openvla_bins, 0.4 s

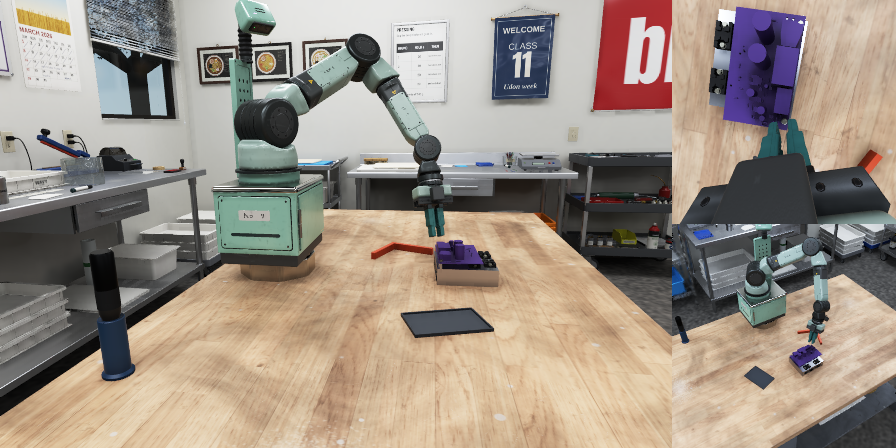R 267 22 1178, 9 99 -13, -98 6 -17, 12. Camera 372, -2 -98 -22

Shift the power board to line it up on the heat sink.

136 111 92 177 151 138 96
